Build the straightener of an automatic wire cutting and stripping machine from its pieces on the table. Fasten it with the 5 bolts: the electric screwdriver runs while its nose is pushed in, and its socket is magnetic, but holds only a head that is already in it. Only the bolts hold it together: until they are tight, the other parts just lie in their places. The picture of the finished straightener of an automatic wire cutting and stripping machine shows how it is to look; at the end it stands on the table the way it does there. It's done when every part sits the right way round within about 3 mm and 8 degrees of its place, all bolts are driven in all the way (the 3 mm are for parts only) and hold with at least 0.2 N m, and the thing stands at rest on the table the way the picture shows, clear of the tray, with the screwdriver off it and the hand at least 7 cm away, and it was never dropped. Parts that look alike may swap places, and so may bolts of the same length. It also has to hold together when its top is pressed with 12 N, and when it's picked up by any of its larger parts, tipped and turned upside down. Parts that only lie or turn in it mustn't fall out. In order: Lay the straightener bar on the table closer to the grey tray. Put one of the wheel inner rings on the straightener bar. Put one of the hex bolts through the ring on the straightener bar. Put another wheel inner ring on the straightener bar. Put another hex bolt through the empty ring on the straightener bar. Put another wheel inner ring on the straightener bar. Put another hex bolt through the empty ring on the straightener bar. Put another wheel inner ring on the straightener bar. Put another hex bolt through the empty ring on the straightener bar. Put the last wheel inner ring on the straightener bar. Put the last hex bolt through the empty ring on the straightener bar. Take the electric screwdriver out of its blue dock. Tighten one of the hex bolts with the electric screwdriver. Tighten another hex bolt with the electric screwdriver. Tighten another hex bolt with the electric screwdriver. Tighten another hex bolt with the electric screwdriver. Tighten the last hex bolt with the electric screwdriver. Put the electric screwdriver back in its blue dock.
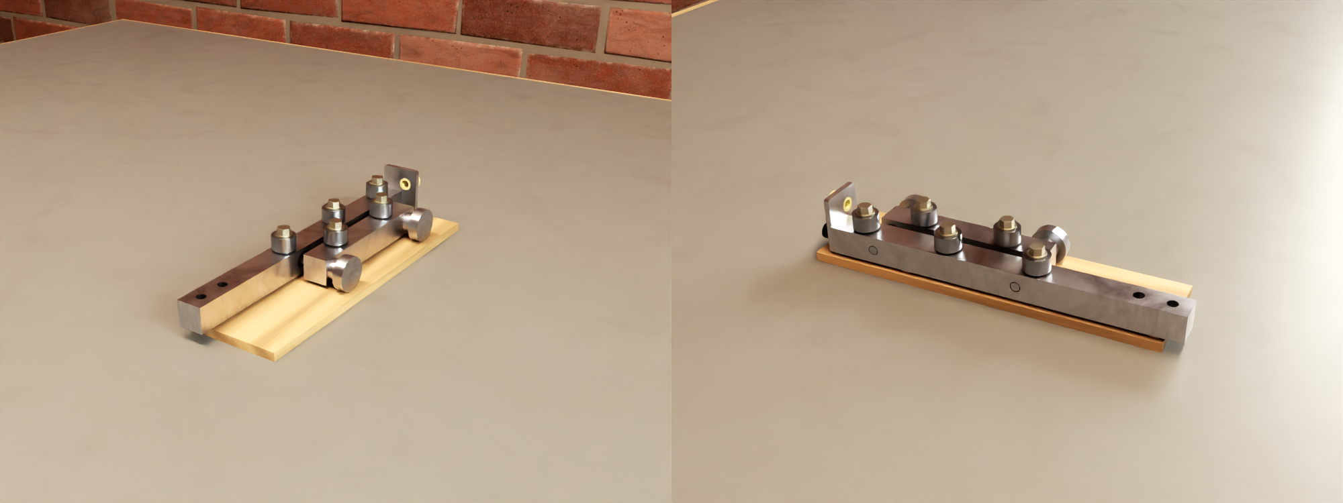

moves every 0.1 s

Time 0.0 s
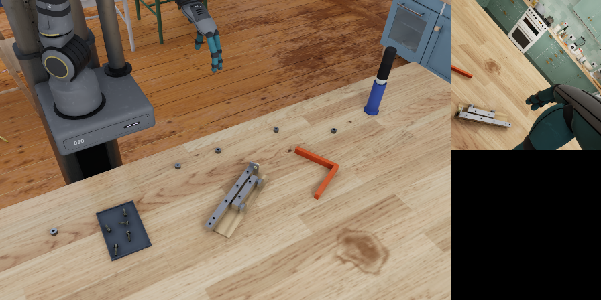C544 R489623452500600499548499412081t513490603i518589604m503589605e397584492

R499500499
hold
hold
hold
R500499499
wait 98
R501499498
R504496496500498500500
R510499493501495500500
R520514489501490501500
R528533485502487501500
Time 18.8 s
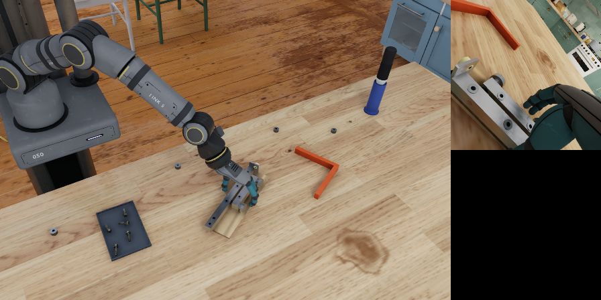C544 R509705419501600500587499451068t513499605i518580605m503580606e420618455

Rt500503500i500496500m500497500
Rt500505500i500494500m500496500
Ri500494500m500496500
Rt500504500i500494500m500495500
Rt500505500i500494500m500495500
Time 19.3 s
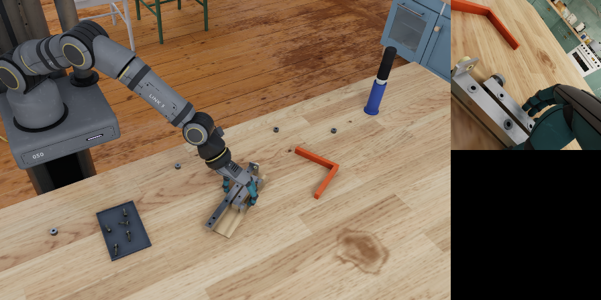C544 R509705419501600500587499451057t513504605i518572605m504575606e421618455

Ri500494500m500495500
Rt500504500i500494500m500495500
Rt500504500i500495500m500495500
Rt500504500i500495500m500495500
Rt500504500i500495500m500494500
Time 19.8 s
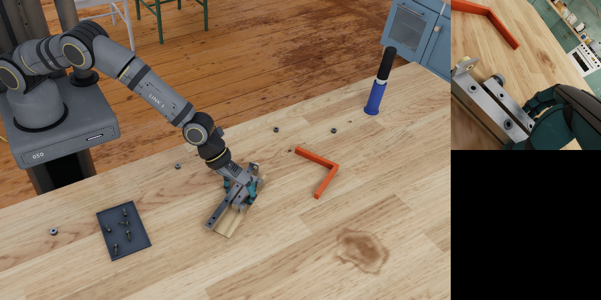C544 R509705419501600500587499451043t513510605i518564605m504567606e421618455

Rt500504500i500496500m500494499
Rt500499500i500495500m500494499
Ri500501500m500494500
Rm500498500
Rt501518497i499490498m500496499
Rt502533491i499480494m500491496
Rt504542485i499473491m500486495
hold
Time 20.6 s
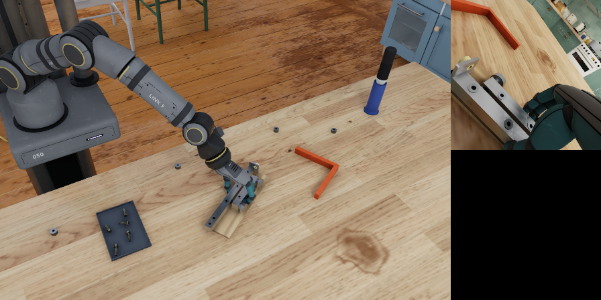C544 R509705419501600500587499451035t513513604i517561605m503561605e421618455

Rt504541485i499473490m500485495
hold
Rt504541484m501485495
R499497499
R499491499
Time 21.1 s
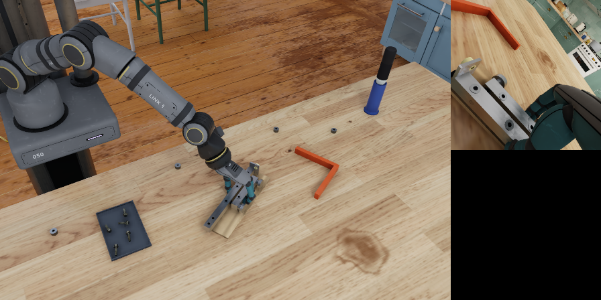C544 R509705419500600500587500451035t512513604i512560604m503561605e420618455

R498484499i505473490
R497475500499497500500
R496472500499494500500t502541484
R494478500500490500500i500473490
R493486500500488500500
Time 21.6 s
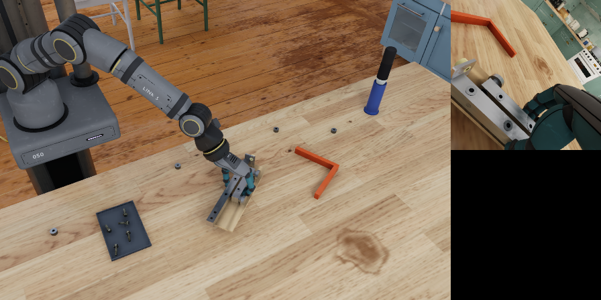C544 R508697419500600499589499455035t512513604i517560605m504561605e417614454

R492493500500487500500t504541484
R492496500500486500500
R491496499500486500500
R491497499501485500500
R490497500501484500500
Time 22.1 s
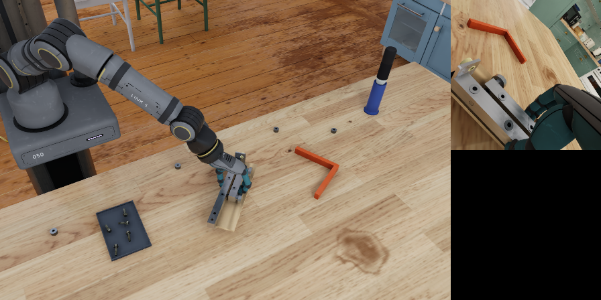C544 R505696420500600499597500475035t512513604i513560605m503561605e411613446

R489498500501482500500
R488497499500480499500
R487497499500477499500
R485497499500474500500i504472490
R484496499501472500500
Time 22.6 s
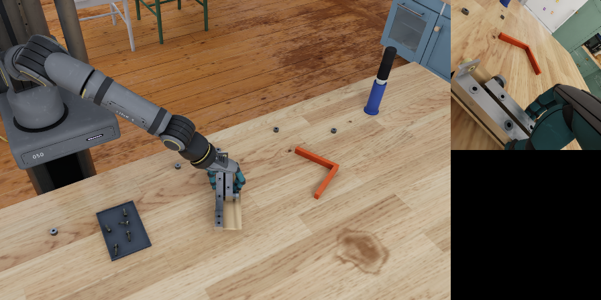C544 R500696420500600499600500506035t512513604i513560605m503561605e404617435

R483496499501471500500
R483495499501470499500t503541484i504472489
R482496499500469500500
R482496499500469500500m500486495
R482497499500469500500i500474490
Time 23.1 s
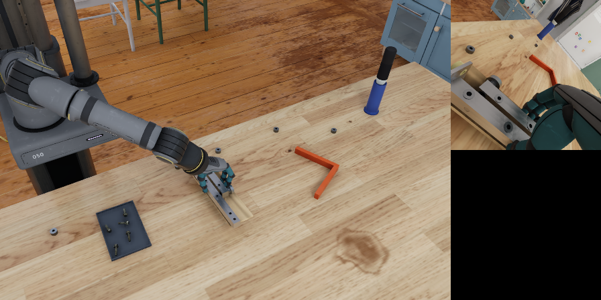C544 R493695420501600499588500547035t509513604i518560605m504561605e399624426

R482498500501470500500t506541484i499475490m499485494
R483498500501470500500
R483497500501470500500t507541484
R483497500500469500500
R482497500500469500500t507541484
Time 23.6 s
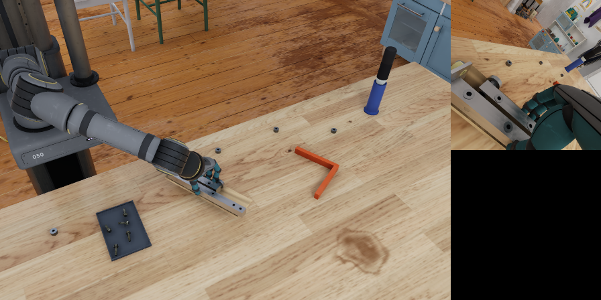C544 R487694420501600500564499577035t510513604i519560605m503561605e400632424

R482497500500469500500t507541484
R482497500500470500500
R483498501500470501500t507541484
R484502500500471501500
R487512500500476501500m501485495
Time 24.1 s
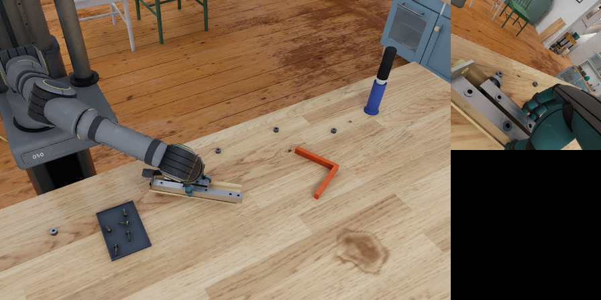C544 R479695420500600501523499597035t512513605i519560605m503561605e405637426

R490519500500482500500
R494521501
R496517500t506541484
R498510500
hold
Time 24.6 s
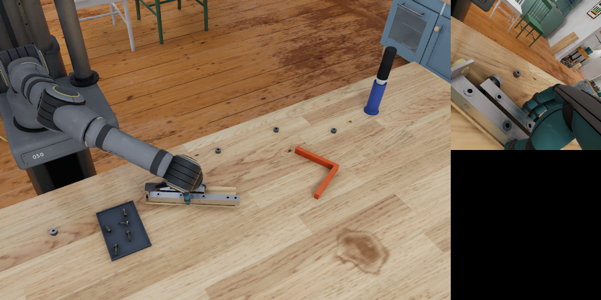C544 R477702420500600501511499599035t512513605i519560605m503561605e408642428

hold
hold
Rt506541483
hold
hold
R499499500t505541484i498474490
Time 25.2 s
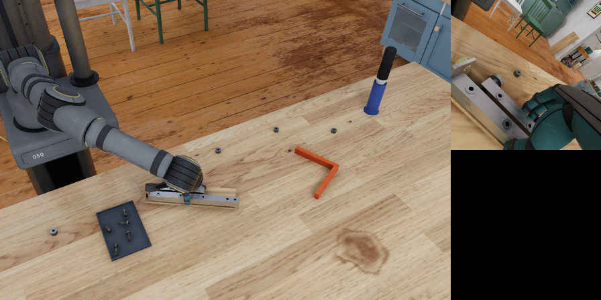C544 R477703420500600501511499599035t513513604i519560605m503561605e408643428

R499501500
R499503500
R499503500
R499503500
R499502500
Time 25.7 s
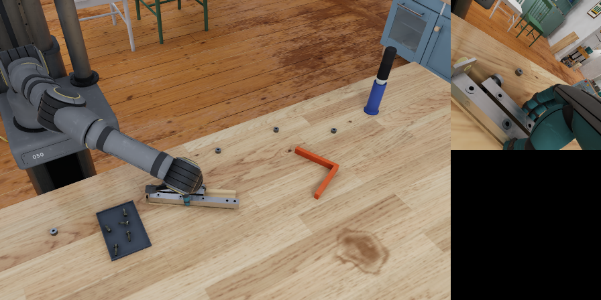C544 R477704420500600501511499599035t514513605i519560605m503561605e408643428

R499502500
R499503500
R499503500
R499498500
hold
hold
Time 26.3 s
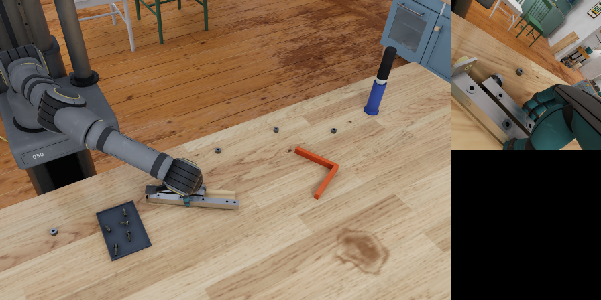C544 R477704420500600501511499599036t514512605i519560605m503561605e408643428

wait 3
R499500500t502525494i499485496m500492498
Rt500502500i500498500m500499500
Rt500499500i500501500m500501500
Rt500499500i500502500m500502500
Rt500499500i500502500m500502500
Rt500499500i500502500m500503500
Rt500494499i500508500m500508500
Rt500497500i499507500m500506500
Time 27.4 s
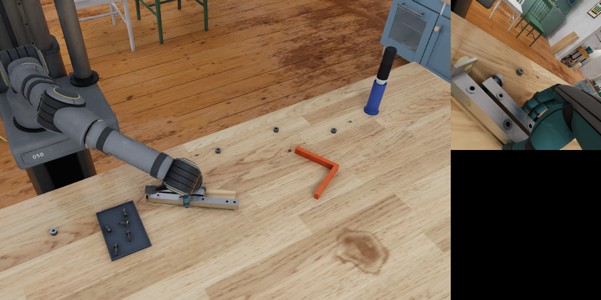C544 R477705420500600501511499599044t513509605i519564606m503565606e408643428

Rt499500500i499504500m500503500
hold
Rt500498500i500504500m500505500
Rt500497500i500505500
Rt500497500
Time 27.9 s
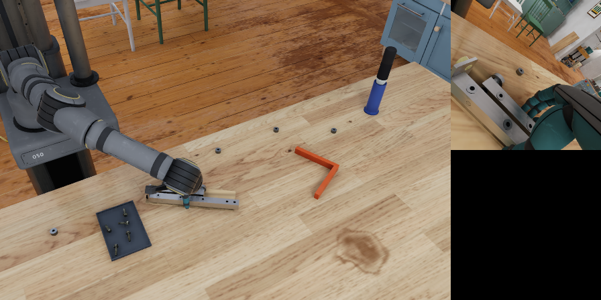C544 R477705420500600501511499599055t513505605i518573606m503573606e408643428

Rt500499500
Rt500497500i500503500m500503500
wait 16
R500498499
R500494500
R500488500
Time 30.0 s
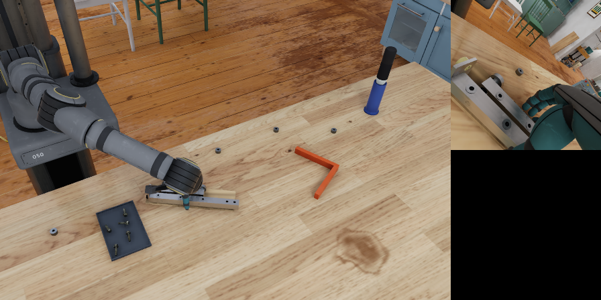C544 R477704420500600501511499599061t513502605i518576606m503576606e408643428

R500480500
R499474499
R499474499
R499479500
R499487500
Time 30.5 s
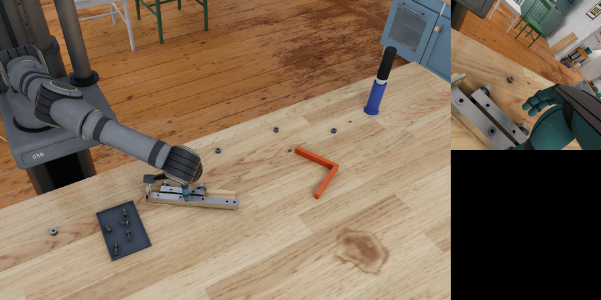C544 R477695420500600500511500599061t513502605i518576606m503576606e408639428

hold
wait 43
Ri499501500
Rt500497500i498504500m500492499
Rt500493500i497508500m500473486
Rt500489499i496511498m501464470
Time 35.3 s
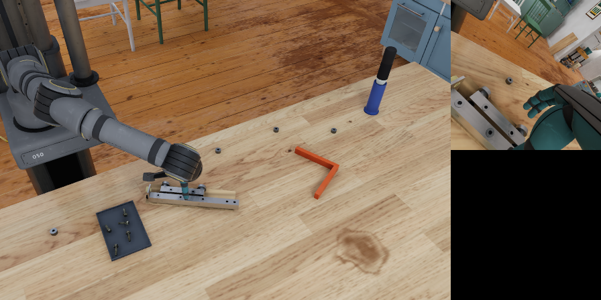C544 R477694420500600501511499599061t513500605i516580606m503567603e408638428

Rt500490499i496509498m502470460
hold
Rt500497499
Rm500499494
hold
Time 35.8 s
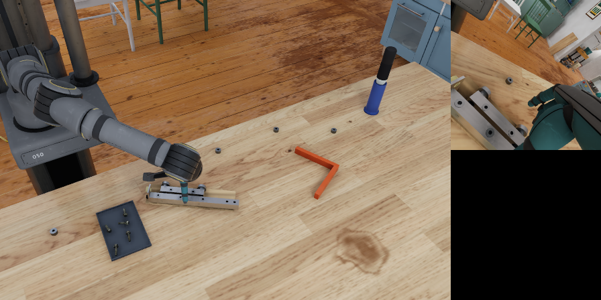C544 R477694420500600501511499599061t513490603i513589604m505537563e408638428

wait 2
R499499499t500508501i500492501
R496497498500502500500t500511498i500487495
R491496496500506500500t500515492i500484490
R481496493500512500500t500514487i500488487
R471497490500517500500t500511489i500490491
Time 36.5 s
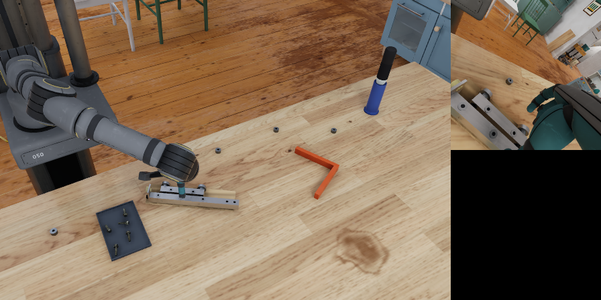C544 R475693419500600500516500599036t513505598i513571596m505537562e404636426

R458499486500524500500t501511493i501490496
R449501483500529500500t501510497i502490499
R441503480500534500500t501506499i501495500
R438505479501536500500i500496500
R436506478501537500500i500498500
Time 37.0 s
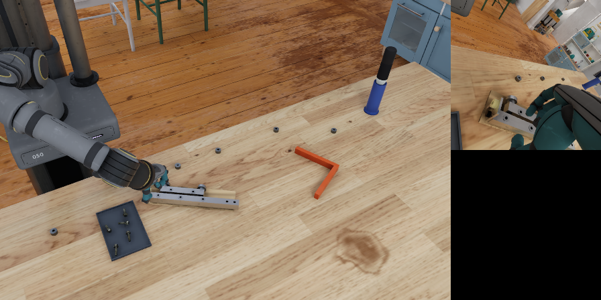C544 R455694412501600499554500584019t514517591i514560592m505537562e376622420

R435507478501537500500e432475513
R435508478500538501500t500502500
R435509478500538501500t499501499i500498499
R435509477500538501500t500505499i501495498m500500498
R435510477500537500500t500502500i500500499m500500501
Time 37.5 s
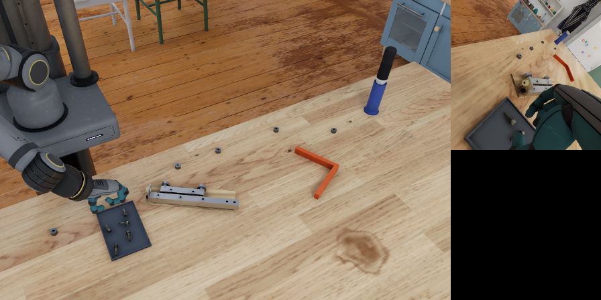C544 R432697403500600499587500549016t514519590i514558591m505537562e351612427

R435511477500537500500i500501500m500500501
R436513478500537500500
R439515480501536500500
R446517482500532500500
R460518486500524500500
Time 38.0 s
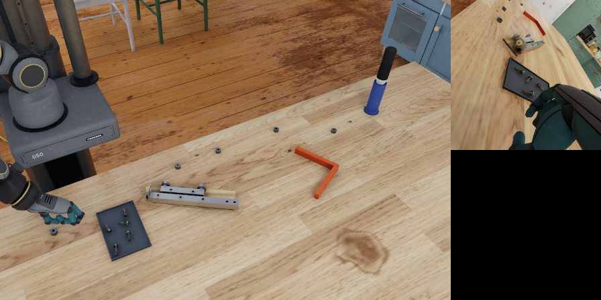C544 R404703393501600500600499495014t514520591i514558591m505537563e336608438

R474516491500515501500
R488511495500508501500
R495506498
hold
hold
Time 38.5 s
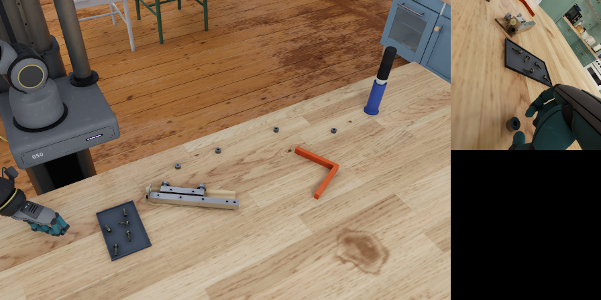C544 R397707391500600500598500481014t514520591i514558591m505537563e334609440

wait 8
Rt500499500i500501501
R500500499502500499500
R500500500505500499500
R500501500511500498500
R500502500517500497500
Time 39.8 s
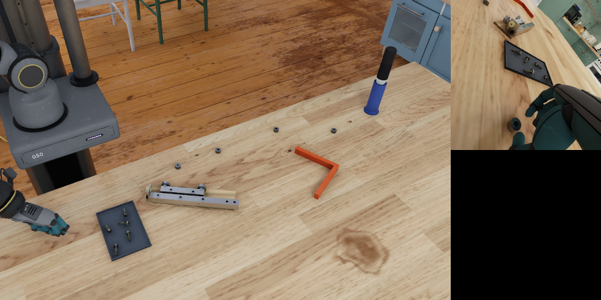C544 R397707391501600507598500481016t514520591i514559592m505537563e334610439

R500503500523500495500
R501503501528500494500
R501504501532500494500
R501504502533500494500
R501504501532500494500
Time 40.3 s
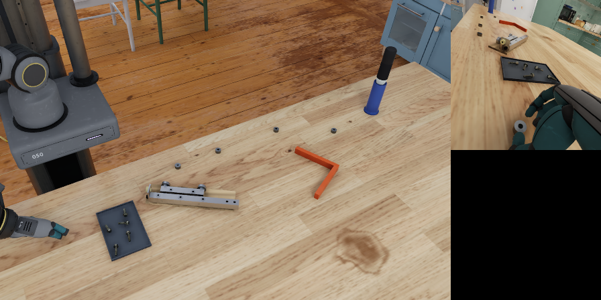C544 R398708393509589545598500481016t514520591i514559592m505537563e336620429

R500504502529500494500
R500504501524500495500
R500503501518500497500
R500501501511500498500
hold
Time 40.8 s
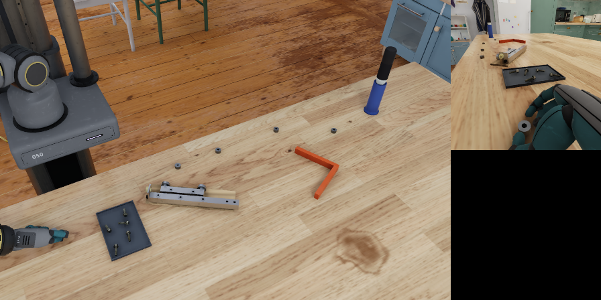C544 R398709394513572569598500481016t514520591i514559592m505537563e339631423

hold
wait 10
R500501500
R500503501
R500504501
R501505501
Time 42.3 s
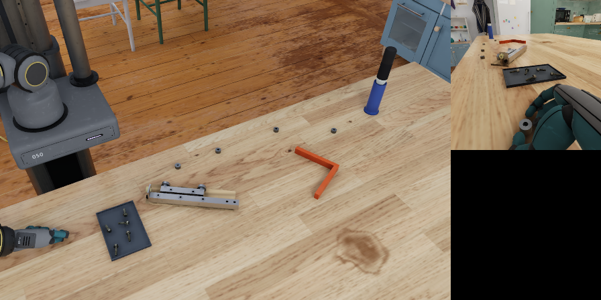C544 R398710395514571569598500481016t514520591i514559592m505537563e339632422

R501504500
R500504500
R500499500
R500499500i499501500
hold
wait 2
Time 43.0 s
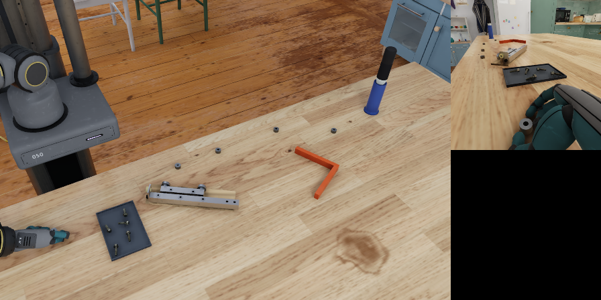C544 R398710395514571569598500481016t514520591i514559592m505537563e339633422

hold
Rt500504500i500496500
Rt500503499i500498499m500500499
R500500500t500504499i500496499m500500497
Rt500503499i500497499
Rm500500497
Rt500502500m500500497
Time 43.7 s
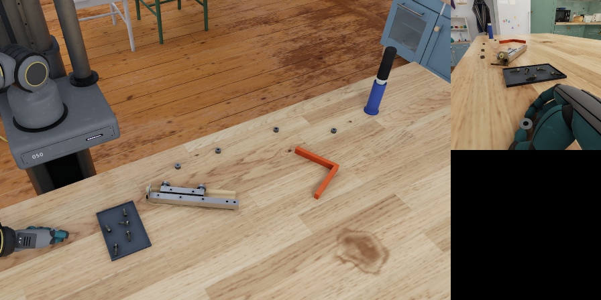C544 R398710395514571569598500481009t514524590i515555591m505537560e339633422

Rt500502500i500498500
Ri500498500m500500497
Rt500502500
Rt500502499i500498499m500500498
Rt501503499i501497499m500501498
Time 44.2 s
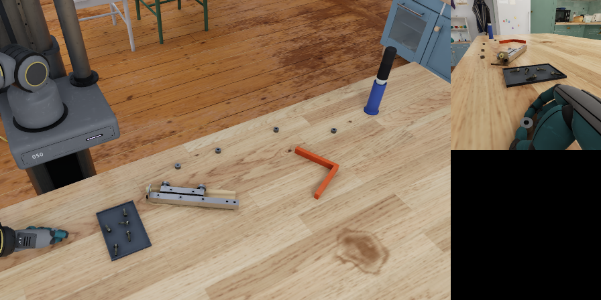C544 R398710395514571569598500481006t514526590i515553591m505537556e339633422

hold
Ri500498500
Ri500498500
hold
Ri500497499
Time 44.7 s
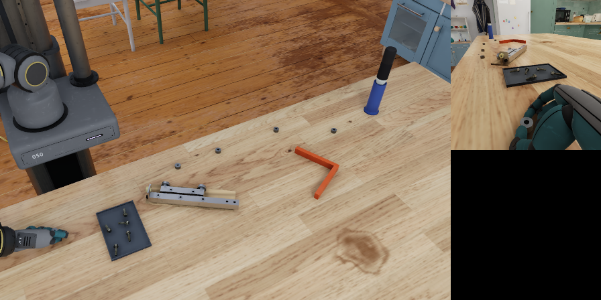C544 R398710395514571569598500481005t515527589i515553591m505538554e339633422

Rt500502500
hold
Rt500503499
R501497499
R503490498498501501500i501497499
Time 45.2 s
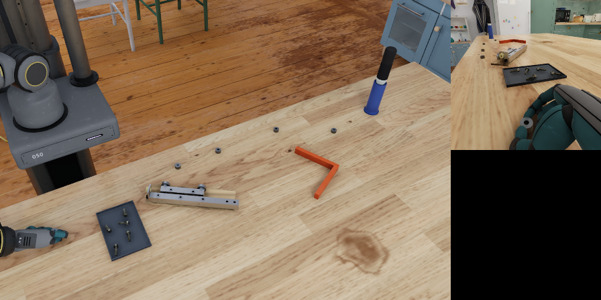C544 R398710395514571569598500481005t515527590i515552591m505538554e339633422

R510483494494502504500
R522481489487505508500
R535482483480508512500i500497499
R545486479474510515500
R550489477471512517500
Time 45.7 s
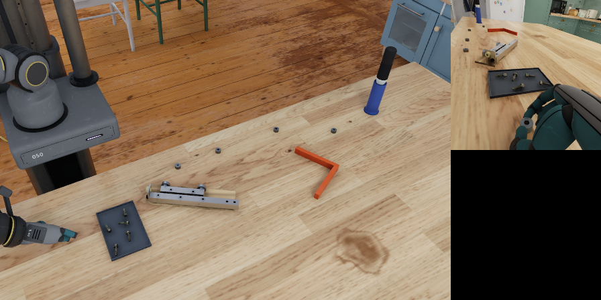C544 R406705390510582557597506475005t515527590i515552591m505538554e344621425

R551493476470512518500
R552495476470512518500
R552497475470512518500
R551498476470512517500
R548498477472511515500
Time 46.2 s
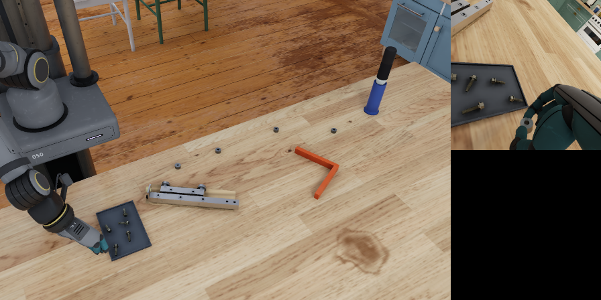C544 R427704378491598516587516453005t515527590i515552591m505538554e367607429

R543497479475509513500
R538497481478508512500
R533498483481507511500
R529498485482506510500
R528500485483506510500
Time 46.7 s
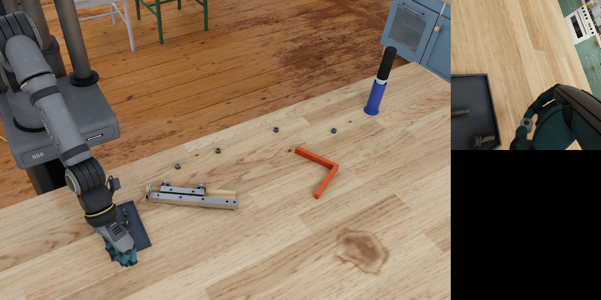C544 R441703370476597491579514440005t515527590i515552591m505538554e395605438

R529501483482507510500
R533502481480508512500
R540503477476510514500
R544504477474510515500
R543506479474509515500
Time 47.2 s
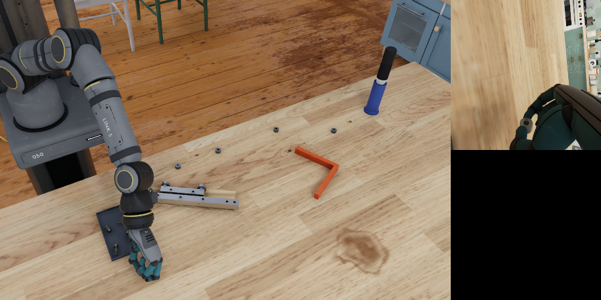C544 R453704362459587471570509429005t515527590i515552591m505538554e419620450

R534508485479506512500
R522511491485504508500t500503500
R512511495491502505500
R505508497i501496498
Rt500503499
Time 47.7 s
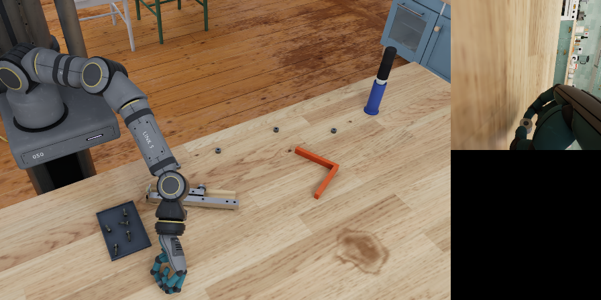C544 R464707357446572456563500422005t514527590i515552591m505538554e427640453

hold
hold
R499500500
Ri500497499
R499500500
